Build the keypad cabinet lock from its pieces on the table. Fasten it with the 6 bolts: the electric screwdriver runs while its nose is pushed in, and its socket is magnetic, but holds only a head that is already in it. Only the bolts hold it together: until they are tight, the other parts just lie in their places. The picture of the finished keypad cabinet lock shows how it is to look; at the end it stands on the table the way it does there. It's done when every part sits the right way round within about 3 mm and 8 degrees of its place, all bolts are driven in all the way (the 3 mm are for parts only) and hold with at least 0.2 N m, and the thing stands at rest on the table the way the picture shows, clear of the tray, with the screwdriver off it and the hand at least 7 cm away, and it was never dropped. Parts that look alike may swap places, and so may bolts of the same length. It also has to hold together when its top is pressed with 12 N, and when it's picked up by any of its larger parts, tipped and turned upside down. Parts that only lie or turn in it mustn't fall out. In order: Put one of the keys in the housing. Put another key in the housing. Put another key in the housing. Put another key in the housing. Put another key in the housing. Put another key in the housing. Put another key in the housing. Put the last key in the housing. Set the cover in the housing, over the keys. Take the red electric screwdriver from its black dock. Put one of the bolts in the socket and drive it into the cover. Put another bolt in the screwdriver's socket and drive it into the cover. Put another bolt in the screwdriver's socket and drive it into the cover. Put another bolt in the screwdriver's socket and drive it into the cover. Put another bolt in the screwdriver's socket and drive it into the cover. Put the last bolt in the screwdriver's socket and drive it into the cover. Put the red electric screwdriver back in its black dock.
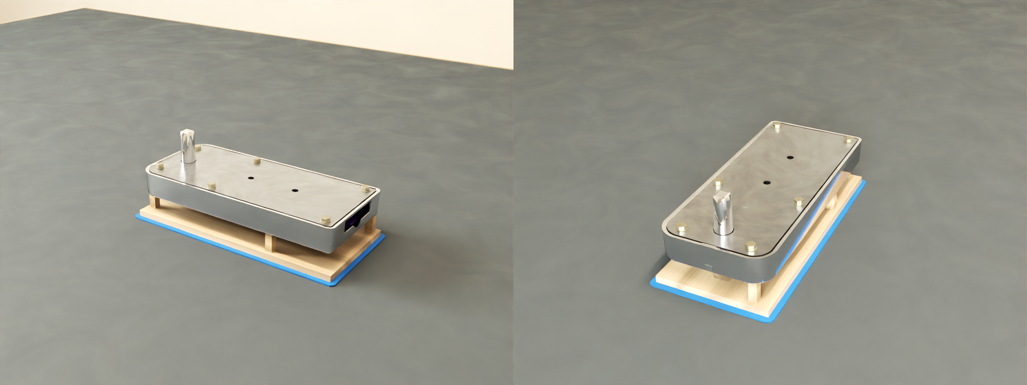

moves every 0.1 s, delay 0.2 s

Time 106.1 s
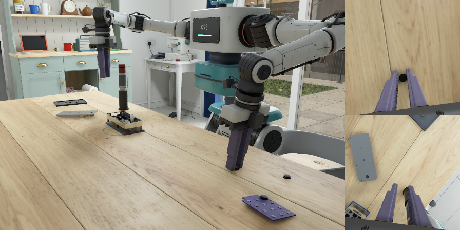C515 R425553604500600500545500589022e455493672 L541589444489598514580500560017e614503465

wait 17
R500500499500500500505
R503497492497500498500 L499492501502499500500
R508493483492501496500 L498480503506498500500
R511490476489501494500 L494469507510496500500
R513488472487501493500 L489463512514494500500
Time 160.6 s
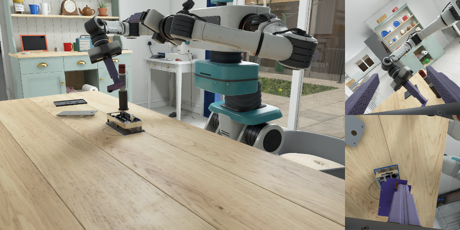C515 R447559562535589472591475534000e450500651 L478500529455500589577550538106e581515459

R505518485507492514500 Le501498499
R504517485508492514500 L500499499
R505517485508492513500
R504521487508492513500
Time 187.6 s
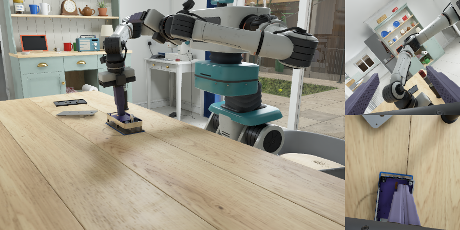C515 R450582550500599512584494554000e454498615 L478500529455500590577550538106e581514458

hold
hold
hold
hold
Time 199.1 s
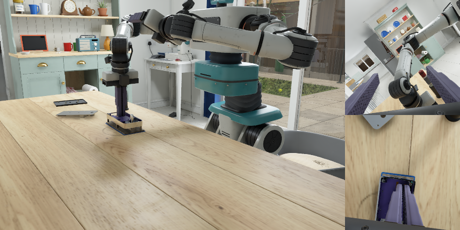C515 R450582550497600507584499554004e453497618 L478500529455500589577550539106e581514458

hold
hold
R500500500500500500495
hold
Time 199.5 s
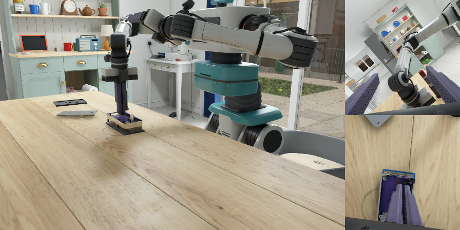C515 R450580549499600500584501554004e452497623 L478500529455500589577550539106e581514458

hold
hold
R499501499
R495502496
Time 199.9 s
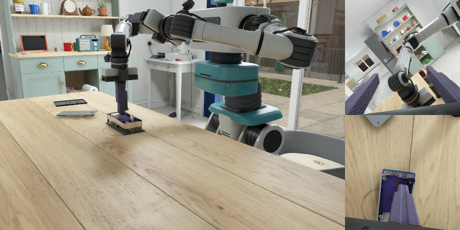C515 R450580549499600500584501554000e452497623 L478500529455500589577550538106e581514458

R489503492
R486503490
R486504490
R491506494500500500500
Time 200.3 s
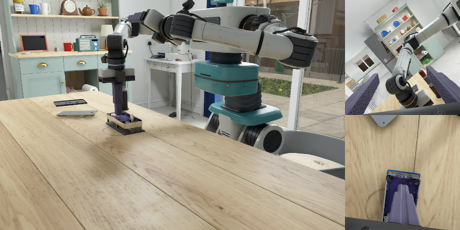C515 R446581546500600500584500554000e453498620 L478500529455500589577550539106e581514458

R497507497
R499504499
hold
hold
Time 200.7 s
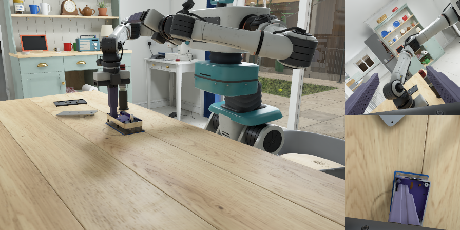C515 R444583545500600500584500554000e454500617 L478500529455500589577550538106e581514458

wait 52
R499493500
R499481500500498500540
R493470505500493499540
R484467513500487499540
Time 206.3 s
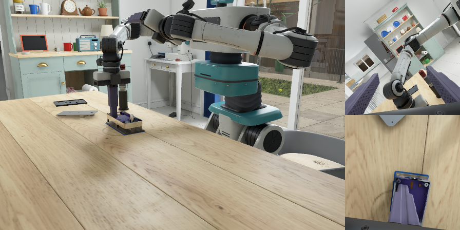C515 R444581545500600500584500554000e453498618 L478500529455500589577550539106e581514458

R474473520499484499540
R469482524499483499540
R465491527500482499538
R463498528500482499500
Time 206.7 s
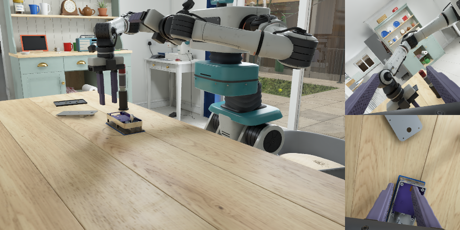C515 R435568551501600499572500570059e452494626 L478500529455500589577550538106e581514458

R464504528500483499500
R464508528499483499500
R464512527499482499500
R466517527500482499500
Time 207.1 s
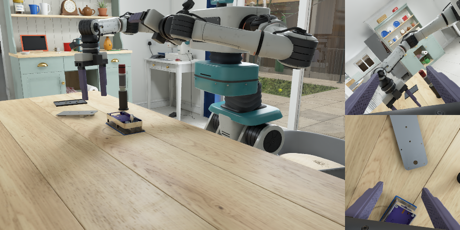C515 R419568563503600498550500587086e450496632 L478500529455500589577550539106e581514458

R470522523500483500500
R476526518500485500500
R485524511500488500500
R493520504500493500500
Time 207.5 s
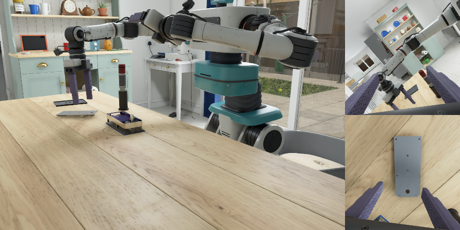C515 R405576574506600498526500597086e450503631 L478500529455500589577550539106e581514458

R498512501500497501500
R500505501500499501500
hold
hold
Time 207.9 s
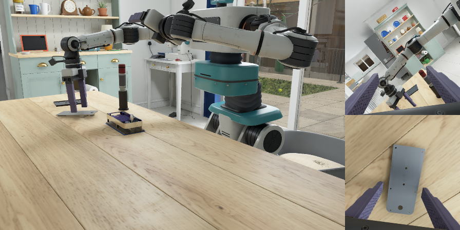C515 R402583576506600498516501599086e450506630 L478500529455500589577550539106e581514458

hold
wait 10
R500503500
R500507500
R500509500
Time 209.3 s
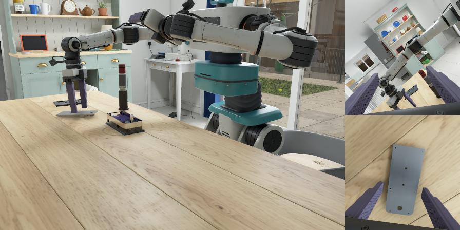C515 R402584576506600498517501599086e450506630 L478500529455500589577550538106e581514458

R500508500
R501506500
hold
hold
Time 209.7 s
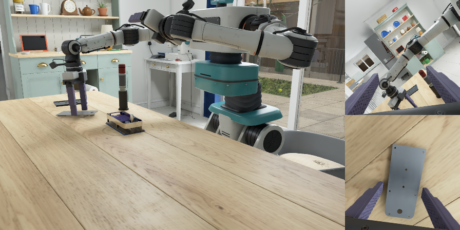C515 R402587576506600498517501599086e450508630 L478500529455500589577550538106e581514458

hold
R499500500500500500474
hold
hold
hold
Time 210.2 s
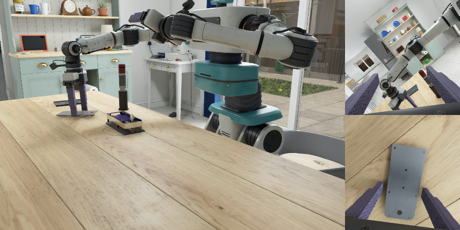C515 R402587576506600498517501599085e450508630 L478500529455500589577550538106e581514458

hold
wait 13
R501498499 L500499500
R503487498500504500500 L501496497
R507474495500508500500 L503492494
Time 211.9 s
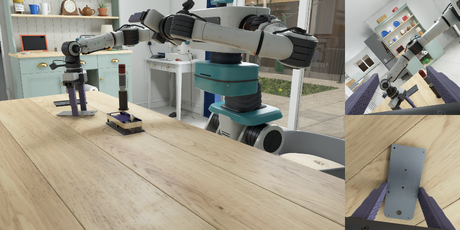C515 R402587576506600498516501599069e450508630 L478500529455500589577550538106e581514458

R515465489500511501500 L505489492
R524464482501513501500e500476504 L506487490
R530467477501514500500 L506485488e504494499
R534471473500514500500 L506483487
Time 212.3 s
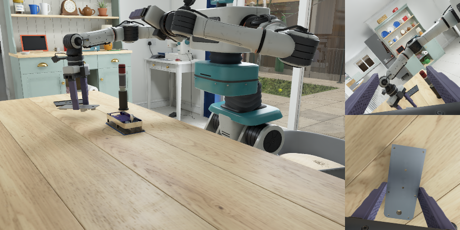C515 R407576572504600498529501596069e450500633 L479496526455500590577550538106e582513458

R535474471500514500500 L505484489
R536479470500514500500 L505487491
R537483469500514500500 L504488491
R539486470501514501500 L504490493
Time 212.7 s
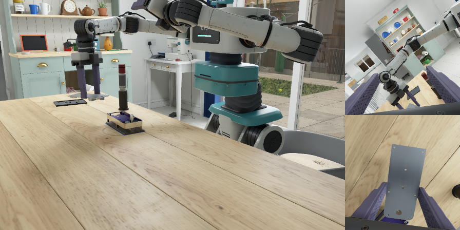C515 R422564561503600498550500587069e451492629 L481489521455500590577550538106e584510458

R539490470501514501500 L503493495
R539494469500514500500 L502495496
R539499468500514500500 L501497498
R537505470500514501500
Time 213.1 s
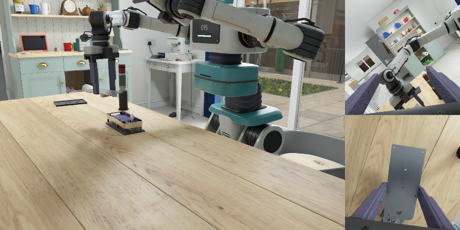C515 R439559547502600499567499574069e454488620 L483485518455500590577550538106e584509458

R531514475500513501500
R523522482500511500500
R512522490500507500500
R504517497499503500500
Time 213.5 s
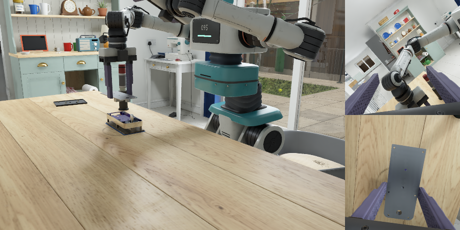C515 R455564535501600500581500559069e458490609 L483485518455500590577550538106e584509458

R501509499499501500500
hold
hold
hold
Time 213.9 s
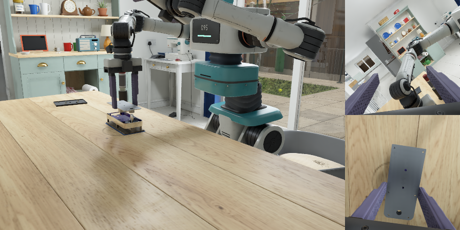C515 R457570534501600499584500554069e458493608 L483485518455500590577550538106e584509458

hold
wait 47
R500501500
R501502499499501500500
R501502499
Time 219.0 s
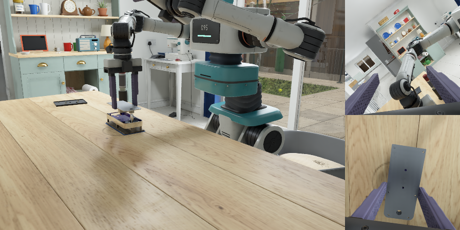C515 R457570533500600499584500555069e458493608 L483485518455500590577550538106e584509458

R500502500
R500503501
R500503501
R500502500
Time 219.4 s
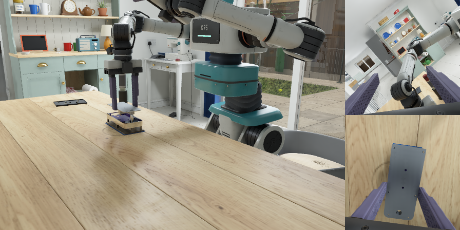C515 R457572533500600499584500554069e458494608 L483485518455500590577550538106e584509458

hold
hold
hold
hold
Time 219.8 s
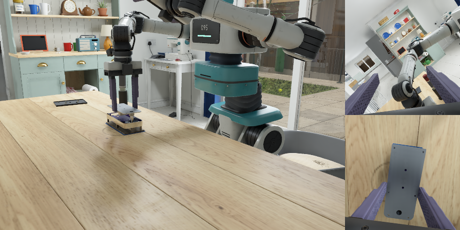C515 R457573533501600499584500554069e458494608 L483485518455500590577550538106e584509458

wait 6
R500505501
R500512501499500499500
R500515500498500499500
R500513500498500499500
R501508500498500499500
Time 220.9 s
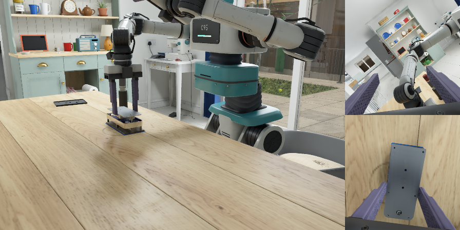C515 R457577533501600497584500554069e457497609 L483485518455500590577550538106e584509458

R500503500498500499500
R500500500498500499500
hold
R500500499499499500500
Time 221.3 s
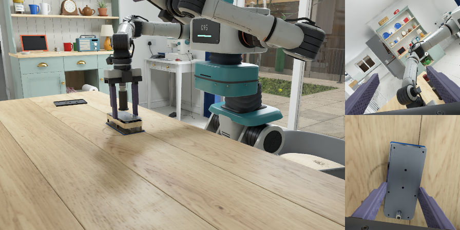C515 R457579533503600495584500554069e456498611 L483485518455500590577550538106e584509458

hold
R500500500
R500500500500500500500
hold
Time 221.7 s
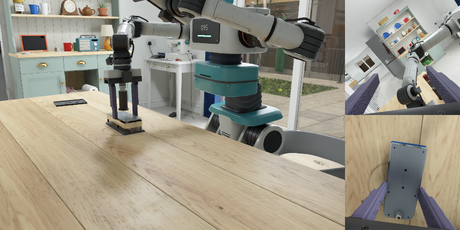C515 R457580533503600494584501554069e456498611 L483485518455500590577550538106e584509458

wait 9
R500500500500500500514
R500501500500500500509
hold
hold
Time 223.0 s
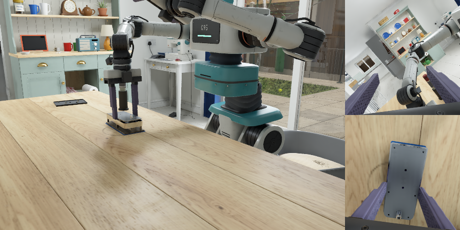C515 R457580533503600495584500554069e456498611 L483485518455500590577550538106e584509458

hold
hold
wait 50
R500498500
R500491500
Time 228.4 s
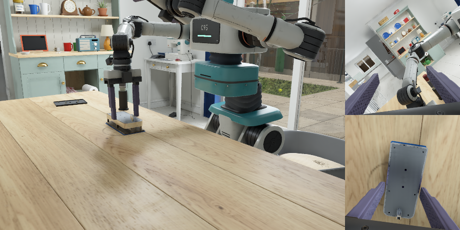C515 R457580533503600494584500554078e456499611 L483485518455500590577550538106e584509458

R500484500
R500479500
R501478500
R501482500
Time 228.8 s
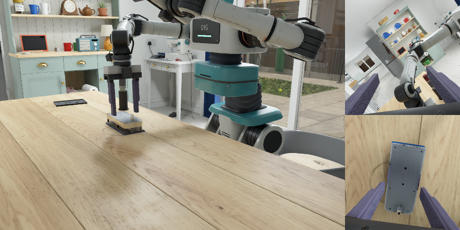C515 R457574533503600494584501554078e456495611 L483485518455500590577550538106e584509458

R500488501
R500495501
hold
hold
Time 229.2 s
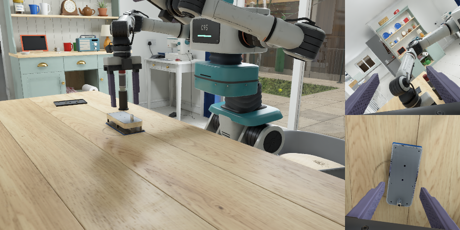C515 R457568534503600494584500554078e456493612 L483485518455500590577550538106e584509458

R500500499
hold
R500500500
hold
hold
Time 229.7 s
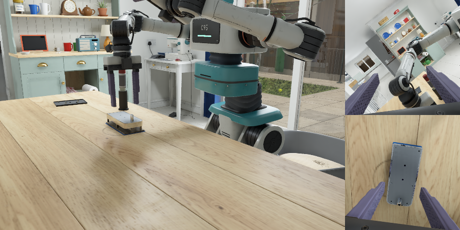C515 R457568533503600495584500554078e457493611 L483485518455500590577550538106e584509458

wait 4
B494500500
B482500500
B467500500
B455500500
B447500500
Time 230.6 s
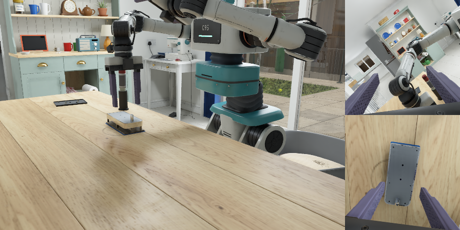C515 R461568536503600495584500554078e463493615 L487485520456500590578550538106e591509461

B443500500
B444500500
B448500500
B457500500
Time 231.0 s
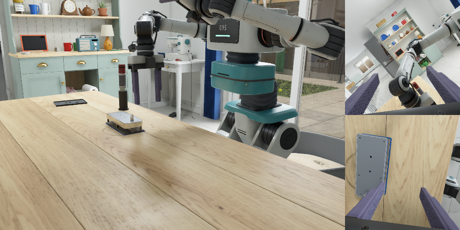C515 R483568546503600495584500554078e485493626 L509485531456500590577550538106e613509472

B469500500
B483500500
B495500498
R497501503500501500500 L496501502500501500500 B501500490
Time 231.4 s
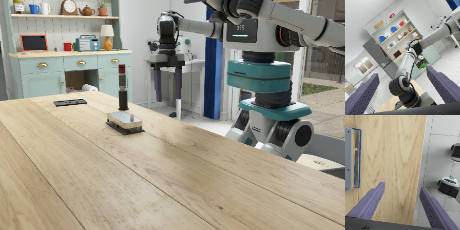C515 R499568554503600494584501554078e498493633 L525484539455500589577551539106e626509479

R495501509500502500500 L493501507500502500500 B502500478
R492500515500504500500 L490500512500504500500 B500500465
R491500519500505500500 L488499515500505500500 B499500455
R492500520500505500500 L489500516500505500500 B499500446
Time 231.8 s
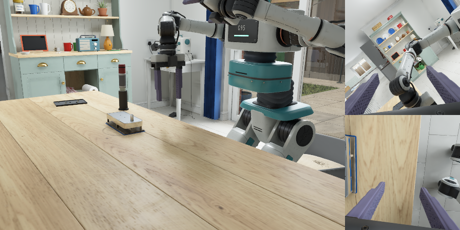C515 R495568562502600494587501549078e498492643 L519485544462500592580550533106e612510478

R494500518500504499500 L491500515500504500500 B500500438
R496500516500504499500 L492500514500504500500 B500500432
R497500514 L494500512500503500500 B500500428
R499500511501502500500 L497500509500502500500 B500500425
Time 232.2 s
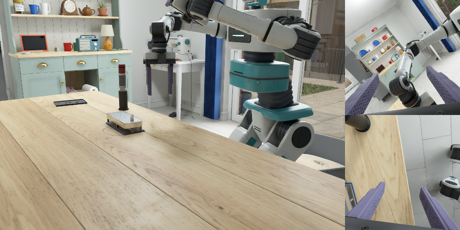C515 R485568591501600493597501525078e505492671 L505485568486500599585551512106e577511483

R500500507501502500500 L499499506 B500500425
B500500428
R500500499500500500500 L500500499 B500500432
R500500495500499500500 L500501495500499500500 B500500438
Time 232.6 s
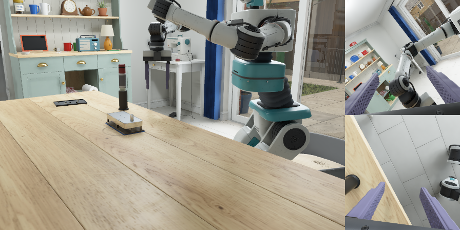C515 R483568624499600494600501499078e521492696 L496485597512500599586550490106e545511495

R499500491500498500500 L501500491500498500500e509496492 B500500445
R498500487500497500500 L501500488500497500500 B500500455
R497500484500496500500 L501500486500496500500 B500500466
R496500482501496500500 L500500483500495500500 B500500477
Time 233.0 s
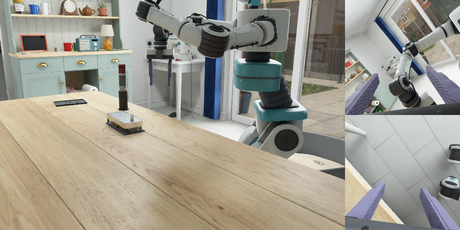C515 R486568644498600494599501483078e534492706 L494485615528500596583550476106e528510505

R495499480501495500500 L500500480500495500500 B500500489
R495499479500495500500 L500500480500495500500 B503500497
R496500482500496500500 L500500483500496500500 B511500501
R497501488500497500500 L499500490500498500500 B523500501
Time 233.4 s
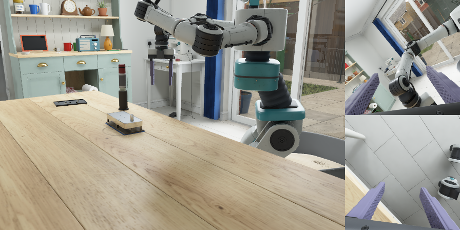C515 R485568643499600494599500484078e535492702 L494485614527500596583550477106e530509501

R497501495 L498501496 B534500500
B542500499
L499500500500500500500 B550500499
B556500500
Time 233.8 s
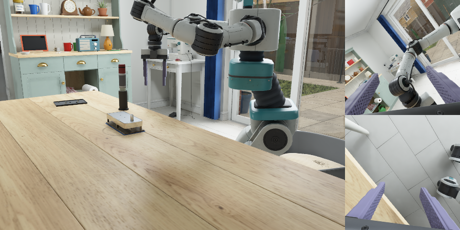C515 R473568641499600494599500488078e520493702 L483485612524500597584550480106e519509502

R499501499 B561500500
L499501499 B564500500
B565500500
L500500500 B565500500
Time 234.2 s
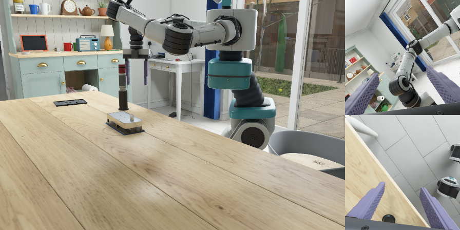C515 R448568646499600494599500488078e494493708 L458485618524500597584551480106e493509508

B563500499
B558500499
B552500500
B546500500
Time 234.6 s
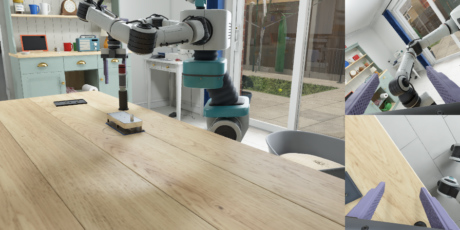C515 R420568653499600494599500487078e467493714 L430485625524500597584550479106e466509515

B538500500
B528500500
B517500500
R501499500 B507500501
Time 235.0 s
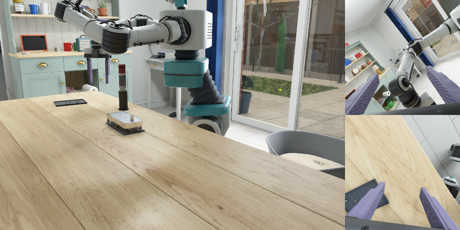C515 R402568658499600494599500487078e450493718 L411485629524500597584550479106e449509519

R501499499500499501500 L501499499500499500500 B501500506
R500500494500498501500 L501500494500498500500 B499500516
R498500487500497500500 L501500487500497500500 B500500528
R497500481500496500500 L502500482500496500500 B501500539
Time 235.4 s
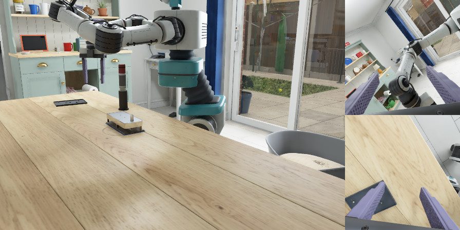C515 R399568656499600494599501490078e447493716 L409485628522500598584550481106e451509516

R498500479500495500500 L503500481500495500500 B501500550
R499500479500495500500 L504500482500495500500 B500500559
R501500481500496500500 L505500484500496500500 B500500565
R501500485500497501500 L505500487500497500500 B500500570
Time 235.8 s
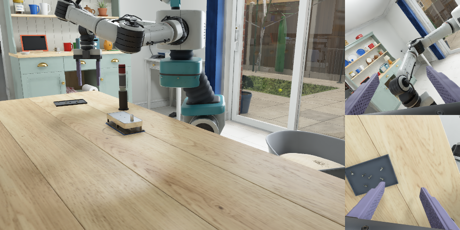C515 R397568632500600493600500510078e435494696 L413485606502500600586550498106e479507503

R501500488500497501500 L503500490500498500500 B500499574
R502500491 L503500493500498500500 B500499575
R502499495500499500500 L503500496 B500500574
L501500499 B500500571
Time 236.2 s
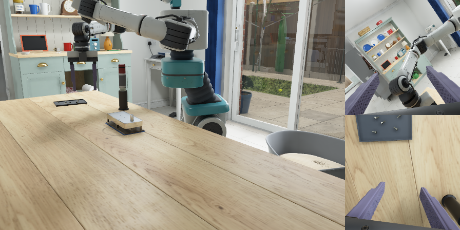C515 R403568599502600494593500536078e425494670 L425485578475500597584550522106e517505497

R498500502500501500500 L498500502500501500500 B500500565
R496500506499502500500 L496500506500502500500 B500500558
R494500510499503500500 L493500508500503500500 B500500550
R493500512500503500500 L491500509500503500500 B500500540
